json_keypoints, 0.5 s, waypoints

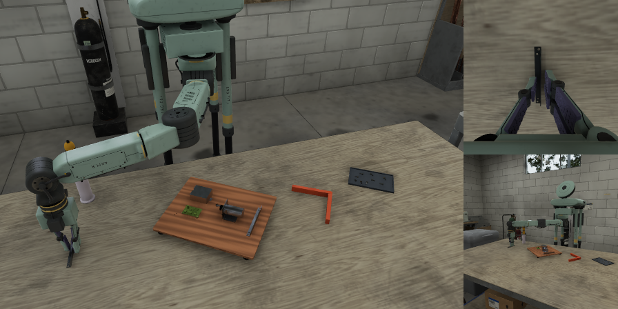R 657 -470 26, 0 0 -100, 6 100 0, 14. Base. Camera 1392 -207 779, -78 22 -58, 28 96 -1
{"arm": {"points": [656.9, -469.4, 146.4, 655.6, -486.9, 26.5, 657.7, -452.6, 26.4]}, "base": [0.0, 0.0, 0.000]}

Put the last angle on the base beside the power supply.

{"arm": {"points": [657.5, -469.1, 142.4, 656.8, -479.7, 22.5, 658.0, -459.3, 22.4]}}
